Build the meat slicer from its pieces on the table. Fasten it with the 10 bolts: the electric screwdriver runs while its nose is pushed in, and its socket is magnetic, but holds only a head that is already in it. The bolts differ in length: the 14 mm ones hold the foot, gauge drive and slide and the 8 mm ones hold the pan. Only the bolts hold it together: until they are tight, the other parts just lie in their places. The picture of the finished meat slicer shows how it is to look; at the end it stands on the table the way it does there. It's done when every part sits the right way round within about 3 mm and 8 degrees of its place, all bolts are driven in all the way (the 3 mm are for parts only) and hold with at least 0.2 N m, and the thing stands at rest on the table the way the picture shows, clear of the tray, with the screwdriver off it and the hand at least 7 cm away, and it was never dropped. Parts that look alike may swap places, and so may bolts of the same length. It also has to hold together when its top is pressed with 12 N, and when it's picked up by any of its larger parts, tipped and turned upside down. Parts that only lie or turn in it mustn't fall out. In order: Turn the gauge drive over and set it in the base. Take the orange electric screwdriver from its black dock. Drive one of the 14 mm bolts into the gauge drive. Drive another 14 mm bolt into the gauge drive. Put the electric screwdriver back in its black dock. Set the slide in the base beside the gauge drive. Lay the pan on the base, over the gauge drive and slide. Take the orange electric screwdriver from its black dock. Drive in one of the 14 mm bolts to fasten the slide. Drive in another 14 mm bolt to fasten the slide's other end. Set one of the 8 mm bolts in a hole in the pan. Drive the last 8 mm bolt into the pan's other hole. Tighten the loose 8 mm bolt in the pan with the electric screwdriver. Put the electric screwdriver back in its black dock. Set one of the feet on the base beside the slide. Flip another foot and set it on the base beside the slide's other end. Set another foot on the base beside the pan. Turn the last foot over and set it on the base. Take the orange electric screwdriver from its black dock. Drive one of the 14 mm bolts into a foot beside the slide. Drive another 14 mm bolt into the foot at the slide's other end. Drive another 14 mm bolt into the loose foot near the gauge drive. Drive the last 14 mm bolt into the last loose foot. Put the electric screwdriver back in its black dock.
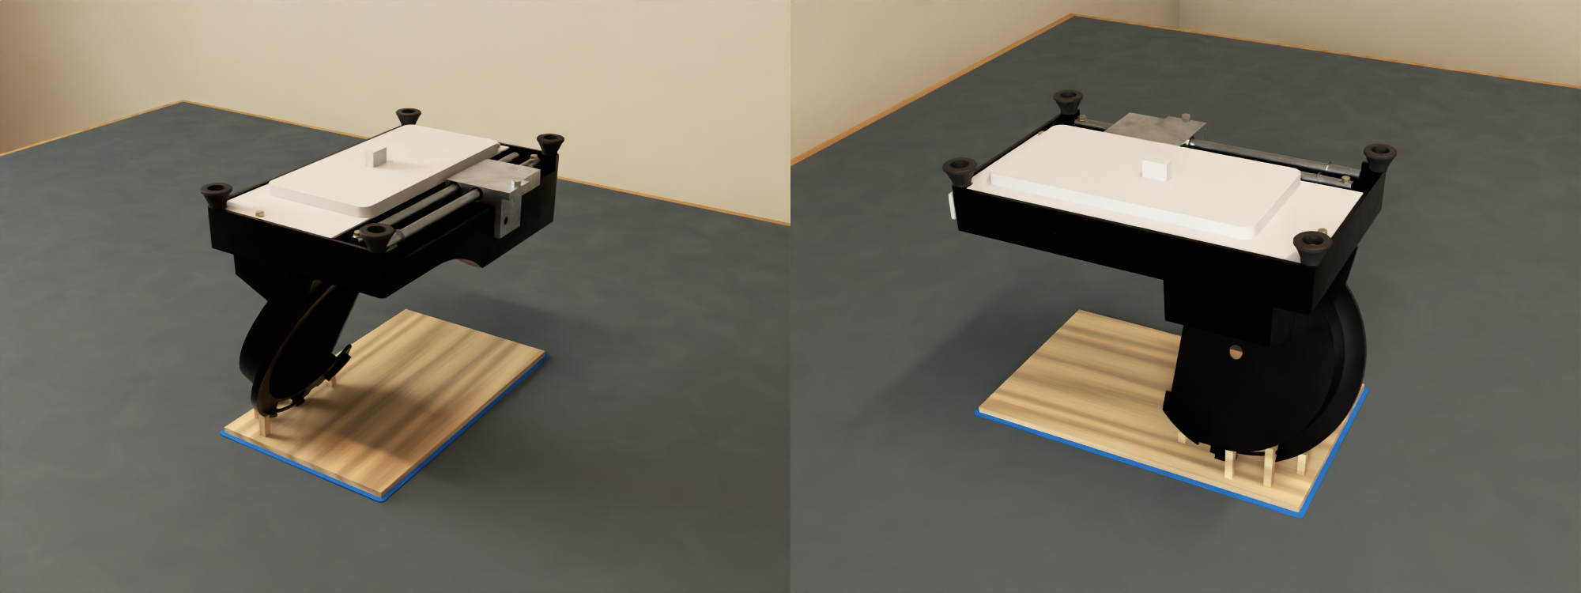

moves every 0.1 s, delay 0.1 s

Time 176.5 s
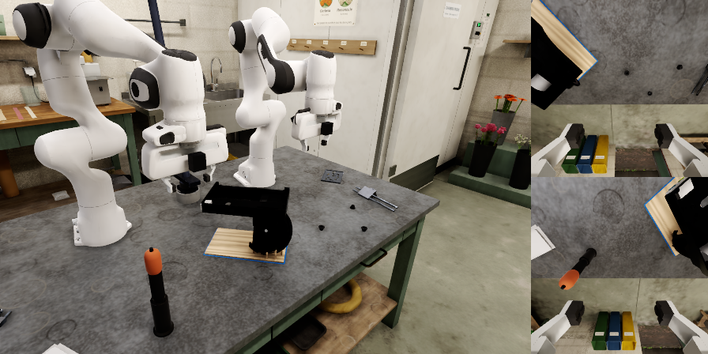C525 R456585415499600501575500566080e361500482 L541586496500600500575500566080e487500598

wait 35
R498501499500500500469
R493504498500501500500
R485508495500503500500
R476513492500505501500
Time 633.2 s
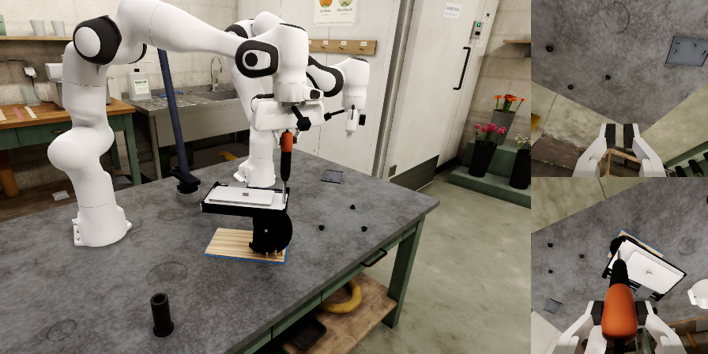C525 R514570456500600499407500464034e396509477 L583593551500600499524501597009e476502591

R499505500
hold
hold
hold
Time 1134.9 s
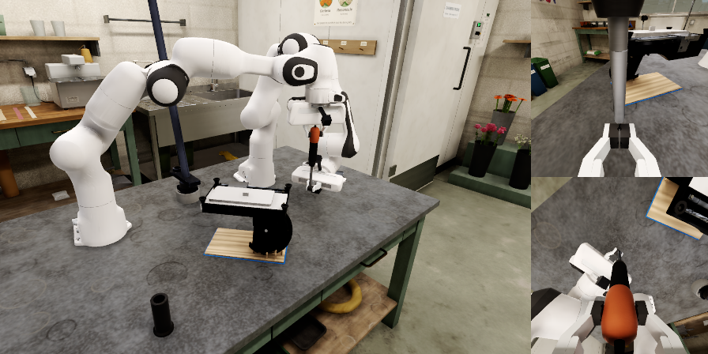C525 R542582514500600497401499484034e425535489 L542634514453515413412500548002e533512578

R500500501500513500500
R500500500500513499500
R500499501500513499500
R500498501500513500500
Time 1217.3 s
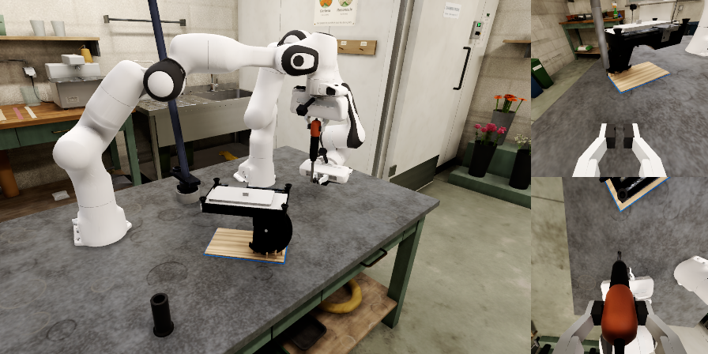C525 R541573503498600498421500561034e423532490 L550629526443527422421510561009e528508587

R492483454500491499500 L515480515508519483500
R491481452500489499500 L516480516509519482500
R489481453500486500500 L517480516509519481500
R486484451500483500500 L517480516509518481500
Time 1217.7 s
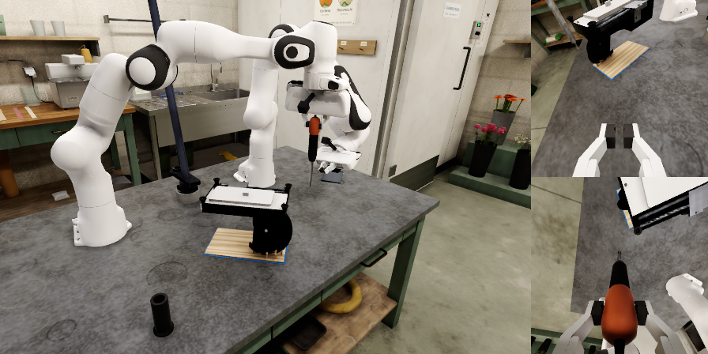C525 R536566483499600498411500546034e417524483 L557620533435551444445520581009e517504590

R483485452500480500500 L517479516509517480500
R482486454500478500500 L517479517509517480500
R481487459499476500500 L518478516509517479500
R480488463499475500500 L518479515509516479500
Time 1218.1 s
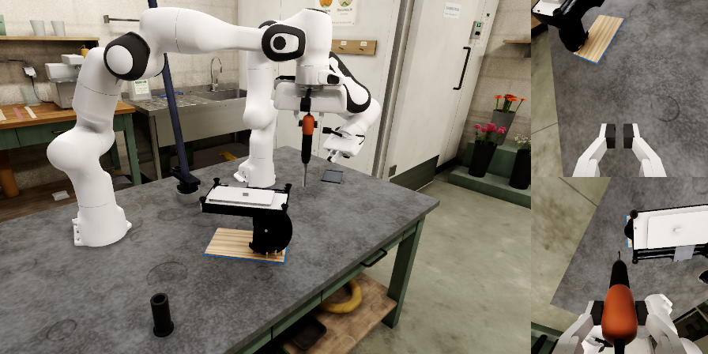C525 R527560464500600498401500514034e408517477 L565611539442574466473522594009e505501593

R479488466499474500500 L517479514509515478500
R478490468499474500500 L517479515509515477500
R479492472500477500500 L517478515509515477500
R482495478500481500500 L517478516509514477500
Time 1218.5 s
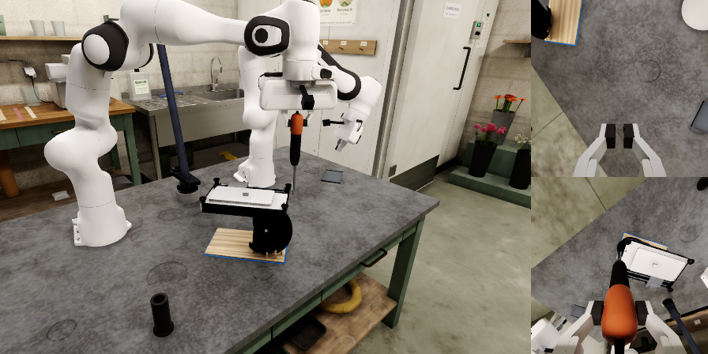C525 R517556451501600497403501476034e399511474 L573602545465592485501516599009e493500596

R488499485499487500500 L517480516508513477500
R494501492499493500500 L516481515507512478500
R497502497 L514485512506510482500
L510490508504506487500
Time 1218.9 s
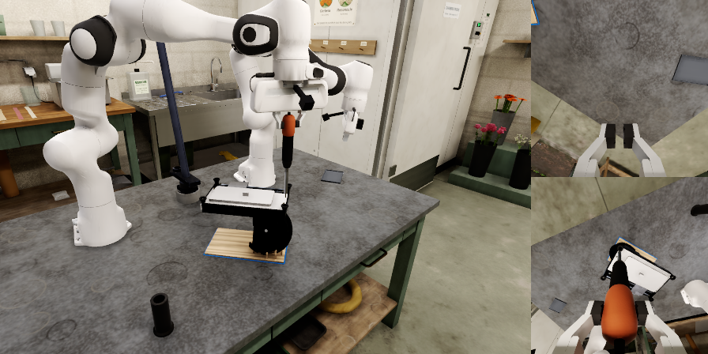C525 R514557447501600497407500464034e396509473 L580594551493600497521505598009e481501599

R500499500500500500500 L506495505503503493500
hold
hold
L500500500500500499500
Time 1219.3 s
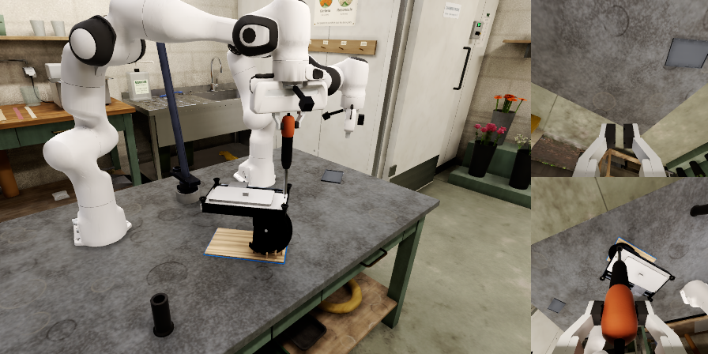C525 R514557447501600497407500464034e396509473 L582593552499600499524501597009e479501600

hold
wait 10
R500500500
R500503500
R500508500
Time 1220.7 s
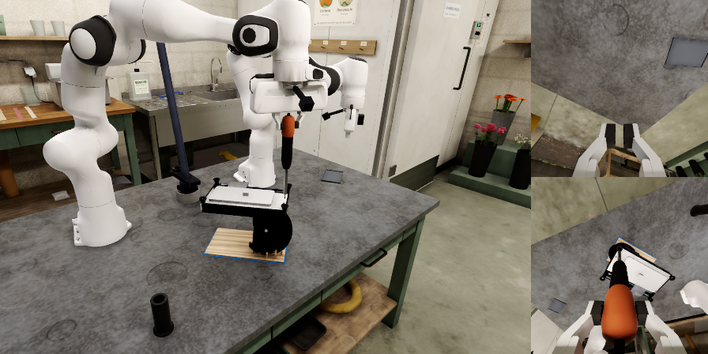C525 R514558447501600497407500464034e396509473 L582593552500600499524501597009e479501600

R500512499
R500513499
R501510499
R501506500
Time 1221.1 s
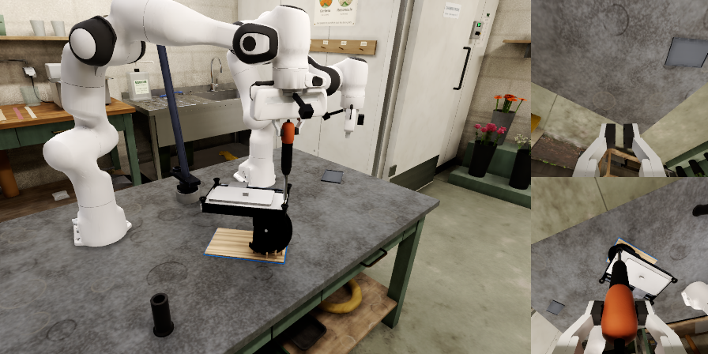C525 R514563447501600497407500464034e396509473 L582593552500600499524501597009e479501600

R500503500
R500501500
R500501500
R500502500
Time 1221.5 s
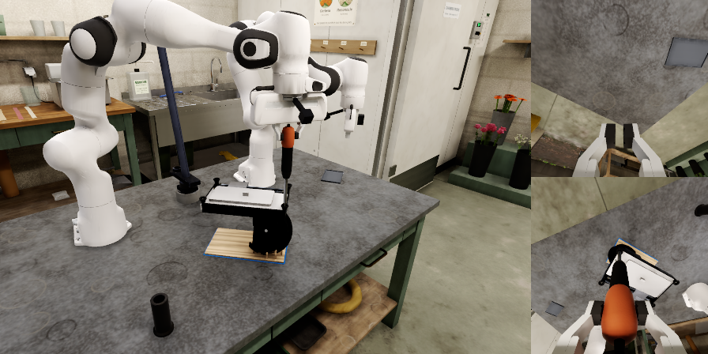C525 R514564447501600497407500464034e396509473 L582593552500600499524501597009e479501600

R500502500
R500501500
hold
hold
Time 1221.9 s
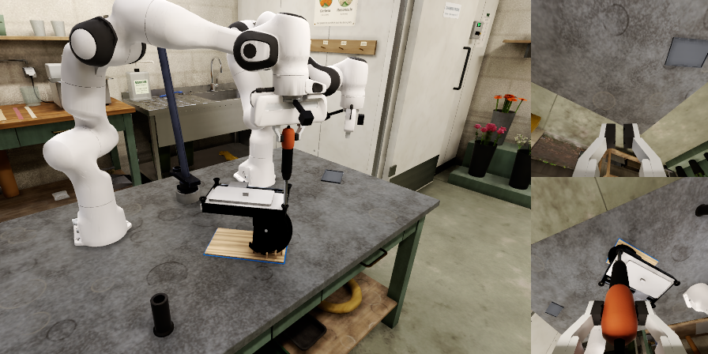C525 R514565446501600497407500464034e396509473 L582593552500600499524501597009e479501600

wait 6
R500500500
R500500501
hold
R499499502
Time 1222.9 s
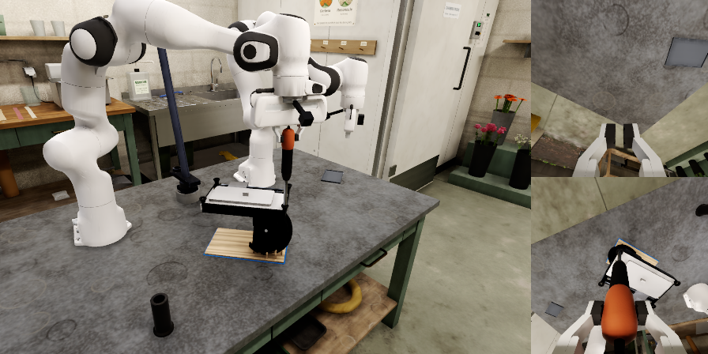C525 R514566447501600497407500464034e396509473 L582593552500600499524501597009e479501600

R499500501
hold
R500501499
R501501499
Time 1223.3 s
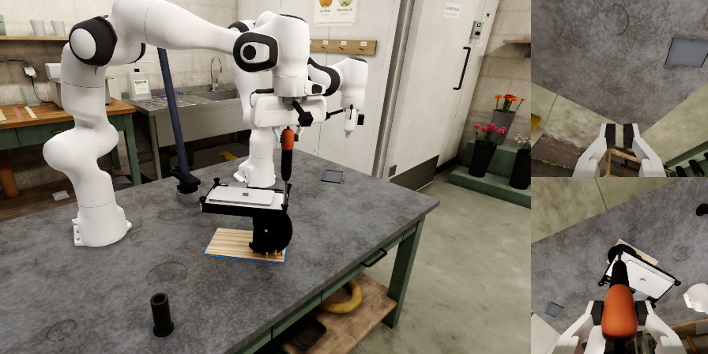C525 R514566447501600497407500464034e396509473 L582593552500600499524501597009e479501600

R500501500
R500500500
hold
hold
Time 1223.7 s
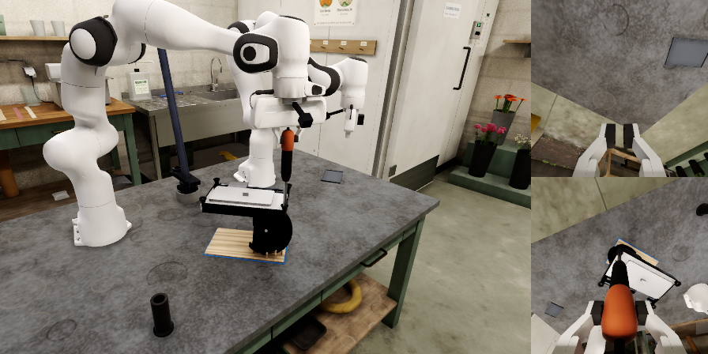C525 R514567447501600497407500464034e396509473 L582593552500600499524501597009e479501600

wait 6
R500501500
R500502500
R500503500
R500504500
R500504500
hold
hold
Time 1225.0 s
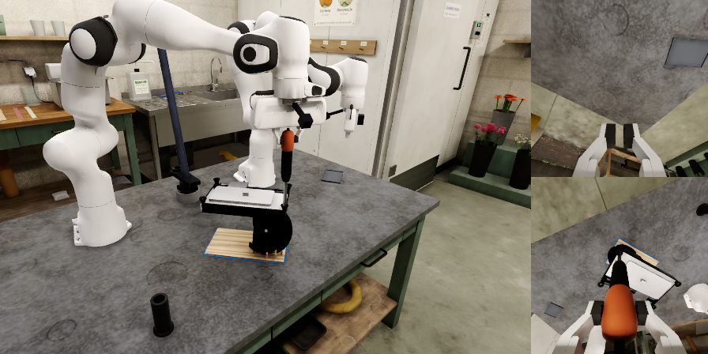C525 R514567447501600497407500464034e396509473 L582593552500600499524501597009e479501600

hold
hold
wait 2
R500504499
hold
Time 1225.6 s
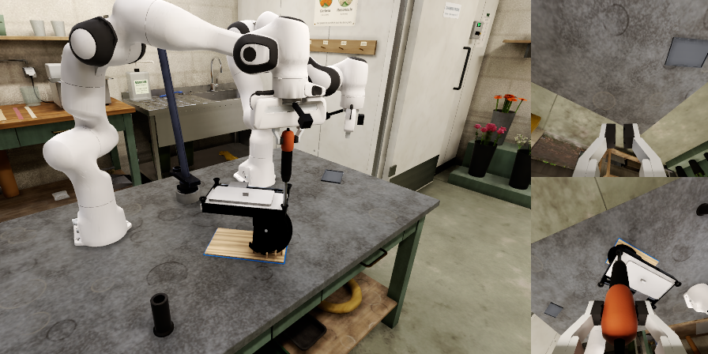C525 R514567447501600497407500464034e396509473 L582593552500600499524501597009e479501600

hold
hold
hold
hold
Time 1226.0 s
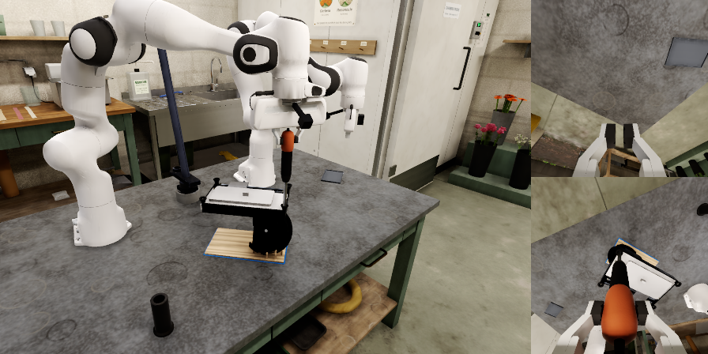C525 R514567447501600497407500464034e396509473 L582593552500600499524501597009e479501600

R500504500
hold
R500504500
hold
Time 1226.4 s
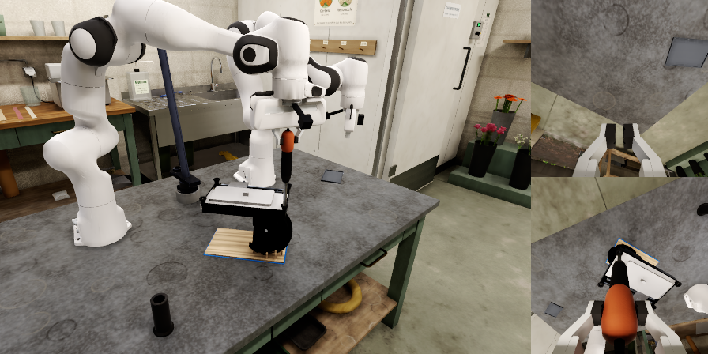C525 R514567447501600497407500464034e396509473 L582593552500600499524501597009e479501600

hold
hold
hold
hold
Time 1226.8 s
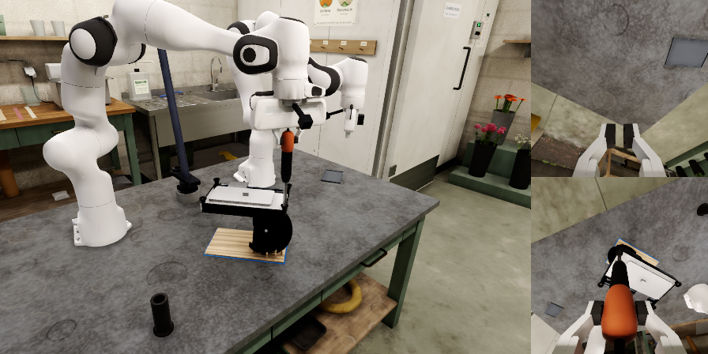C525 R514567447501600497407500464034e396509473 L582593552500600499524501597009e479501600

hold
hold
R501504500
hold
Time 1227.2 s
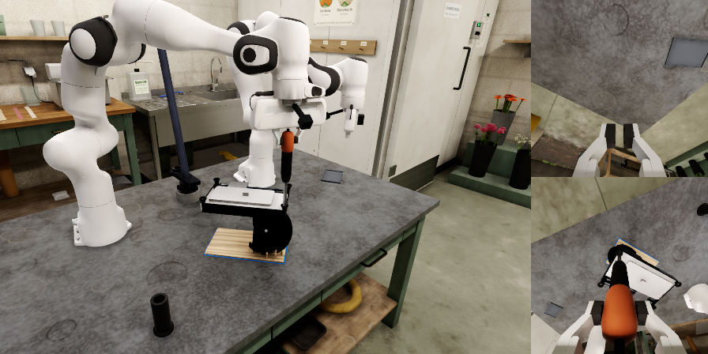C525 R514567447501600497407500464034e396509473 L582593552500600499524501597009e479501600

hold
R500504500
hold
hold
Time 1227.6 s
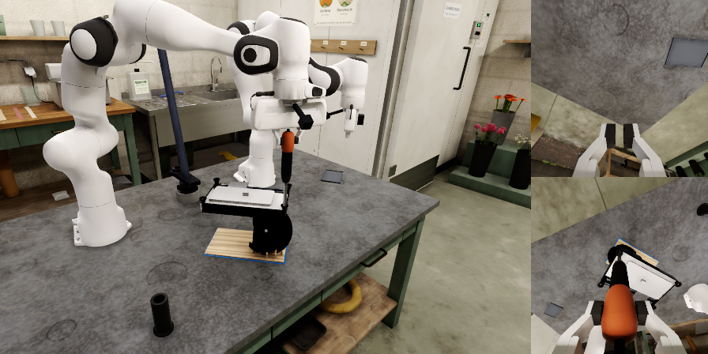C525 R514568447501600497407500464034e396509473 L582593552500600499524501597009e479501600

hold
hold
hold
hold
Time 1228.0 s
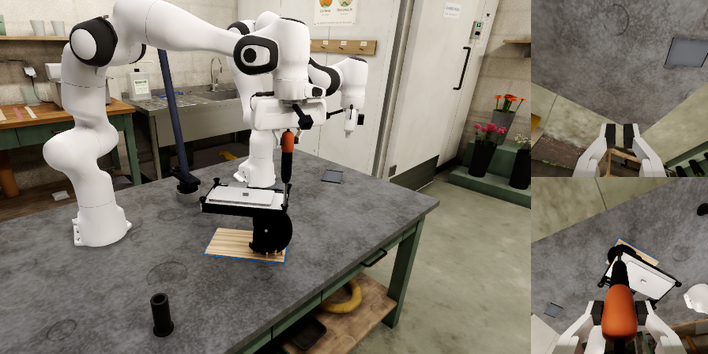C525 R514568447501600497407500464034e396509473 L582593552500600499524501597009e479501600

R501504500
hold
hold
R500505500
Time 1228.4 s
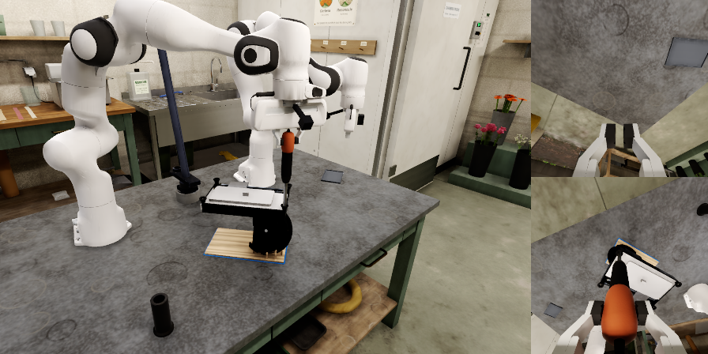C525 R514568447501600497407500464034e396509473 L582593552500600499524501597009e479501600

hold
hold
hold
R500505500
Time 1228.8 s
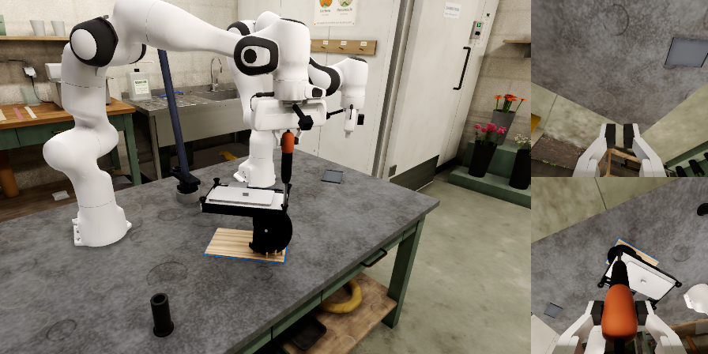C525 R514568447501600497407500464034e396509473 L582593552500600499524501597009e479501600

hold
hold
hold
R500504500
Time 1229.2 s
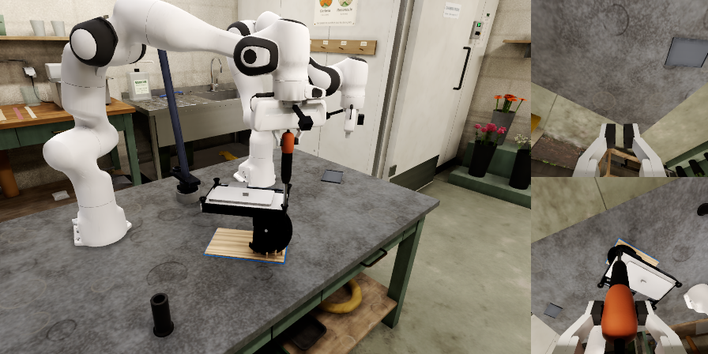C525 R514568447501600497407500464034e396509473 L582593552500600499524501597009e479501600

hold
hold
hold
hold
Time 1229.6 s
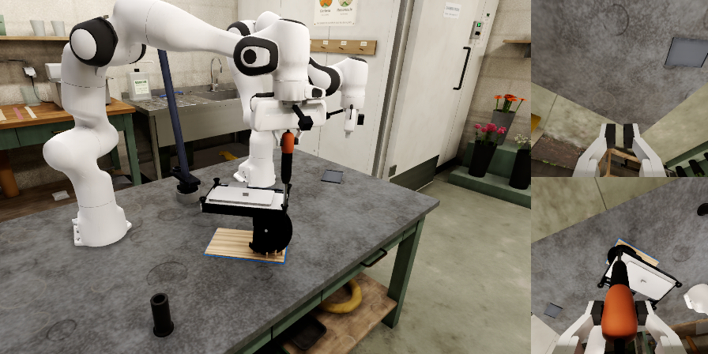C525 R514568447501600497407500464034e396509473 L582593552500600499524501597009e479501600

R500505500
hold
hold
hold
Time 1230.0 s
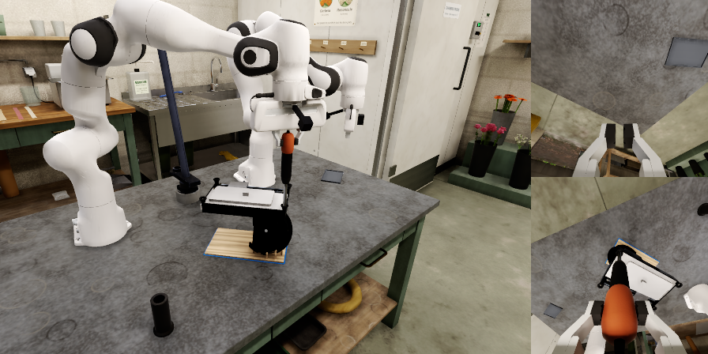C525 R514568447501600497407500464034e396509473 L582593552500600499524501597009e479501600

hold
hold
R500505499
hold
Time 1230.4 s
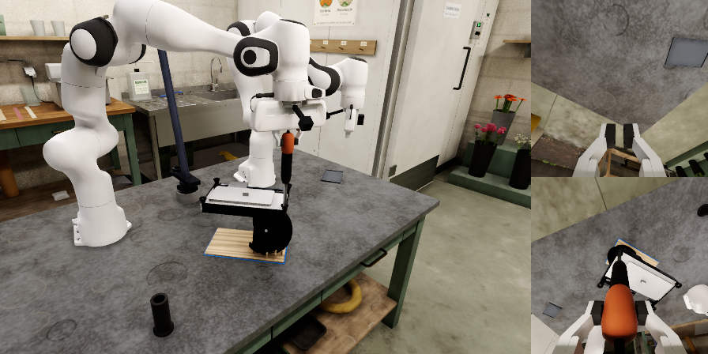C525 R514569447501600497407500463034e396509473 L582593552500600499524501597009e479501600

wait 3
R500504500
hold
R500502500
R500500500
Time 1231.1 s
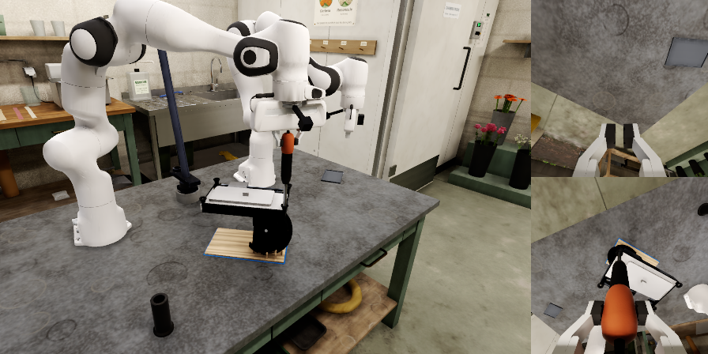C525 R514568447501600497407500464034e396509473 L582593552500600499524501597009e479501600

R500499501
R500499501
hold
R501499500
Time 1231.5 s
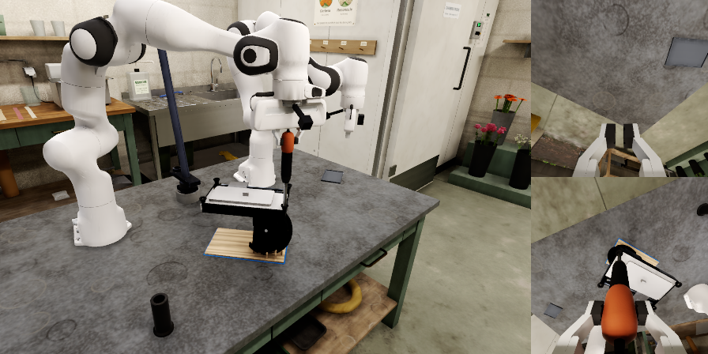C525 R514568447501600497407500464034e396509473 L582593552500600499524501597009e479501600

hold
hold
R500499500
hold
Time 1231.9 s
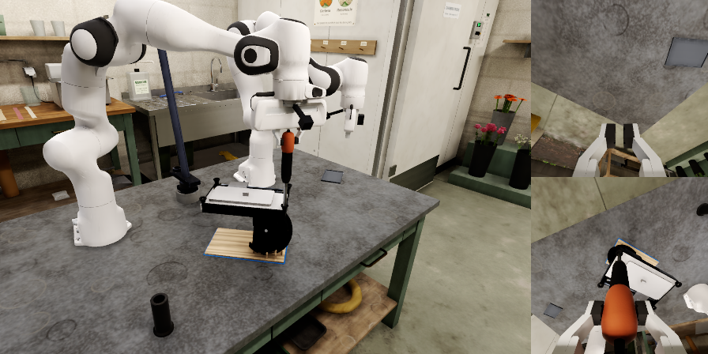C525 R514568447501600497407500464034e396509473 L582593552500600499524501597009e479501600

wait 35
R500498500
R500496500
R498489498
R497480496
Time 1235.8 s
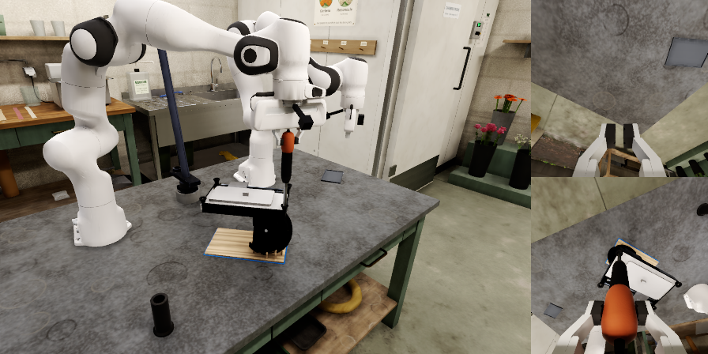C525 R514567447501600497407500464034e396509473 L582593552500600499524501597009e479501600

R494474488500502499500
R490474479500505500500
R486474469500507500500
R482476463500507500500
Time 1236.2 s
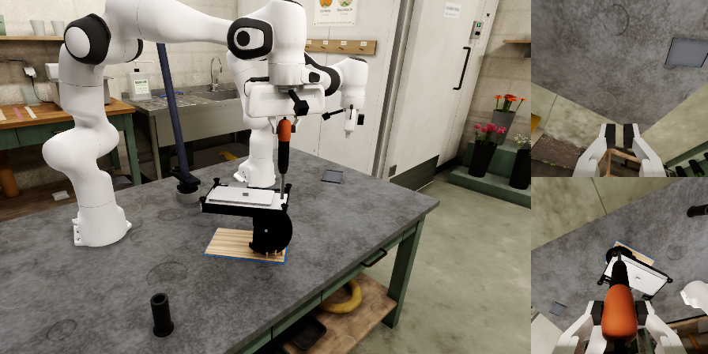C525 R509556439502600497405501469034e393508472 L582593552500600499524501597009e479501600

R478482459500508500500
R475487458500509500500
R473493460500510501500
R472497461500510501500
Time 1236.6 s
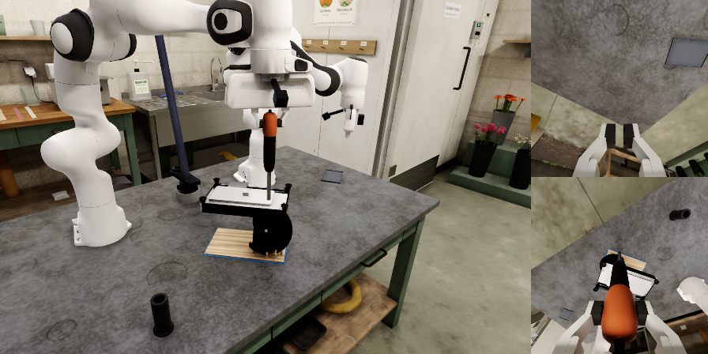C525 R498550422501600496402500482034e387506469 L582593552500600499524501597009e479501600

R471501462500509500500
R468504464500509500500
R466508467500509500500
R465511469500509500500
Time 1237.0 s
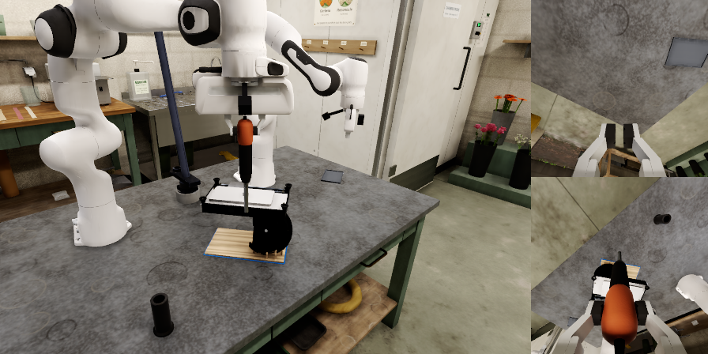C525 R484553408501600497400500496034e380503469 L582593552500600499524501597009e479501600

R464515470500509500500
R464519471500509500500
R464522473500509501500
R465523475500509501500
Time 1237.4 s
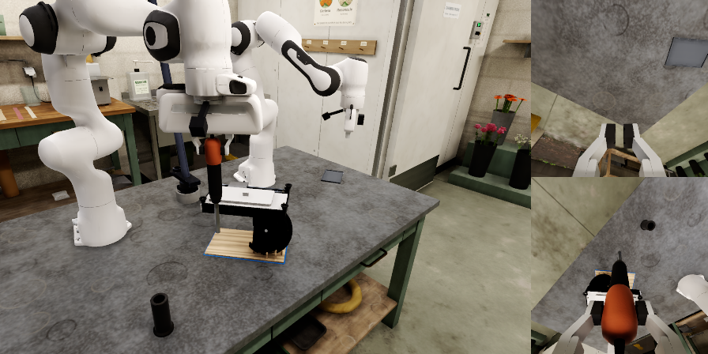C525 R469561396500600497400500509034e372502469 L582593552500600499524501597009e479501600

R465525478500509500500
R465527480500509500500
R465529482500508500500
R467533484500507500500
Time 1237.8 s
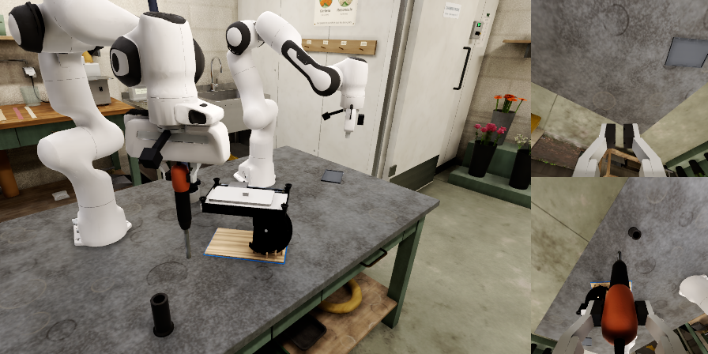C525 R453573388500600497402500522034e366501470 L582593552500600499524501597009e479501600

R469534486500507500500
R472532489500506501500
R478524492500505501500
R486516495500503500500
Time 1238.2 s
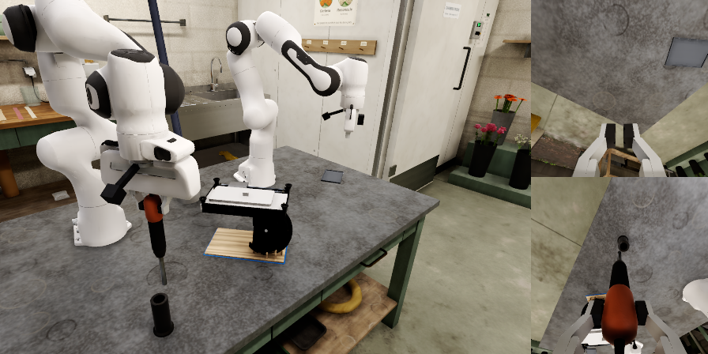C525 R441586384499600497405500530034e364501470 L582593552500600499524501597009e479501600

R493508498500502500500
hold
hold
hold
hold
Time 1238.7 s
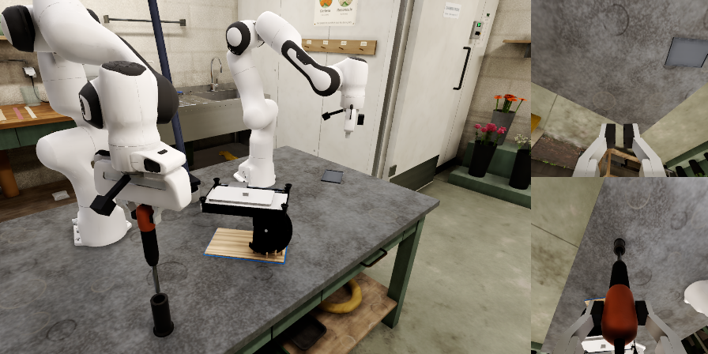C525 R440588383499600497405500532034e363501470 L582593552500600499524501597009e479501600

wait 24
R500501500
R500506500
R500512500
R500521500
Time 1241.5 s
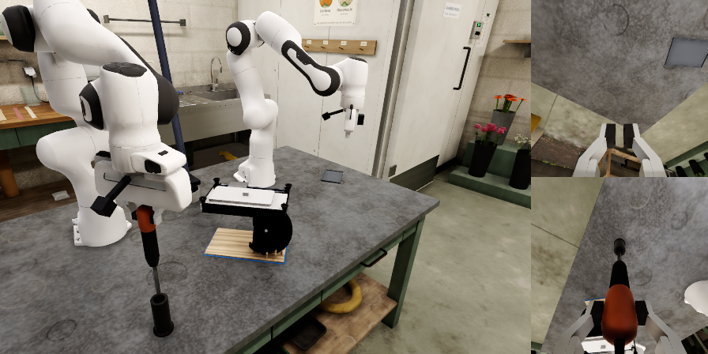C525 R440590383499600497405500532034e364501469 L582593552500600499524501597009e479501600

R500529500
R500537499
R499537499
R499535501
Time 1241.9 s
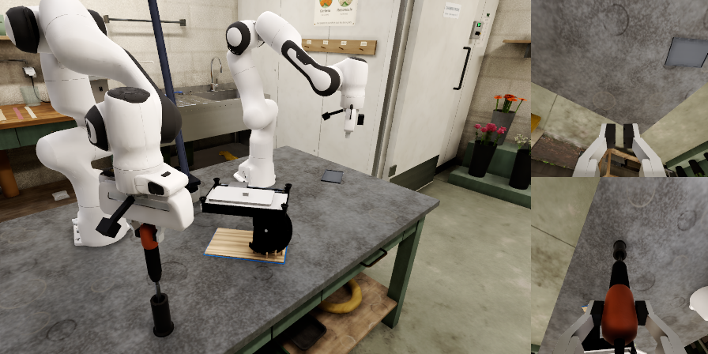C525 R440604383499600497405500532034e370502465 L582593552500600499524501597009e479501600

R500527502499500500500
R500519502
R500511501
R500506500
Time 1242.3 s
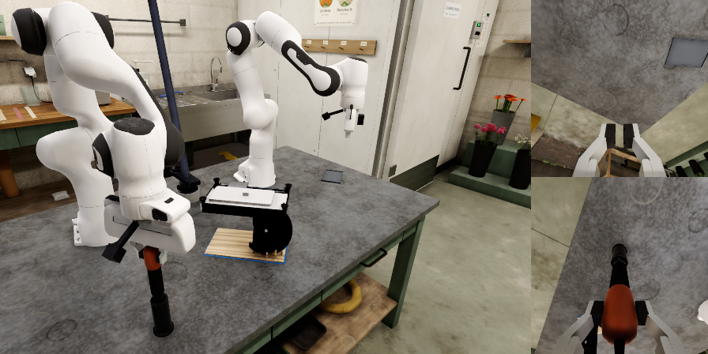C525 R440615384499600496405500532034e374503463 L582593552500600499524501597009e479501600

R501503500
hold
hold
hold
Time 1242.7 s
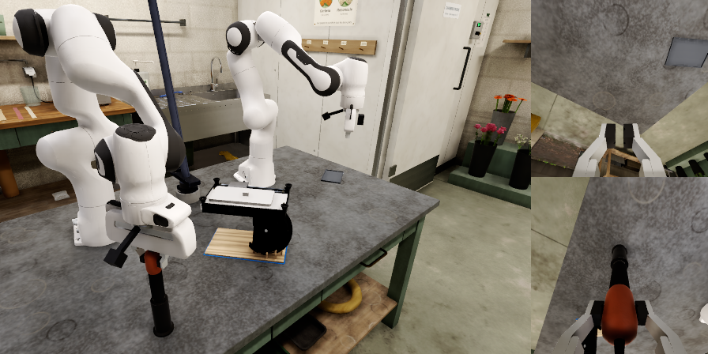C525 R440616384499600496405500532034e375503462 L582593552500600499524501597009e479501600

hold
hold
R500500501500500500516
hold
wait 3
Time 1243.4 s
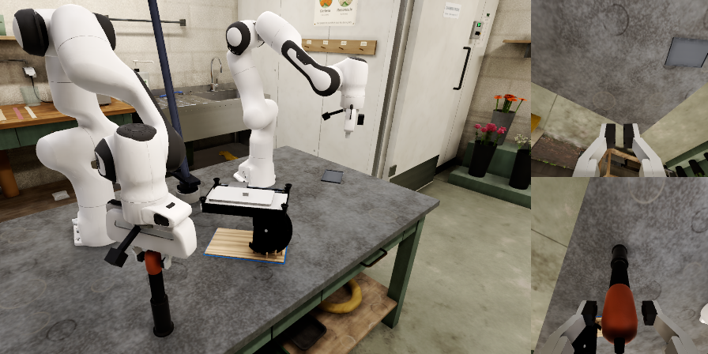C525 R440616384499600496405500532050e375503463 L582593552500600499524501597009e479501600

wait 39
R500499499
R500495499
R500490499
R500482499
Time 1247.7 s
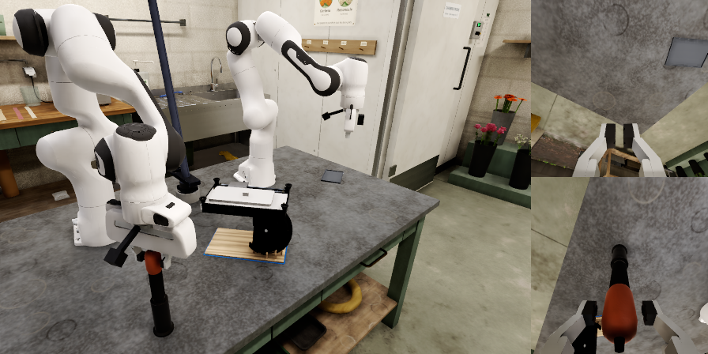C525 R440615384499600496405500532050e374503463 L582593552500600499524501597009e479501600

R499476499
R499474500
R500476500
R501482500
